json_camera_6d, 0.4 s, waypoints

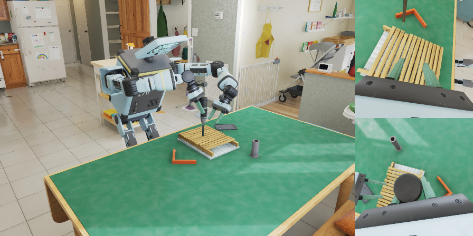R 149 -43 1542, 46 88 12, -44 34 -83, 36. L 224 11 1726, -52 85 -7, -67 -36 65, 50. Base. Camera 804, 0 -93 -37
{"right": {"position": [0.149, -0.043, 1.542], "rotation": [0.773, -0.324, -0.545, -0.442, 0.342, -0.829], "gripper": 0.036}, "left": {"position": [0.224, 0.011, 1.726], "rotation": [-0.523, -0.387, -0.760, -0.674, -0.358, 0.646], "gripper": 0.050}, "base": [0.000, 0.000, 0.000]}

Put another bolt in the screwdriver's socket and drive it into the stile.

{"right": {"position": [0.148, -0.044, 1.542], "rotation": [0.773, -0.325, -0.545, -0.442, 0.341, -0.830], "gripper": 0.026}, "left": {"position": [0.308, -0.017, 1.839], "rotation": [-0.528, 0.034, -0.849, -0.813, -0.308, 0.494], "gripper": 0.050}, "base": [0.000, 0.000, 0.000]}
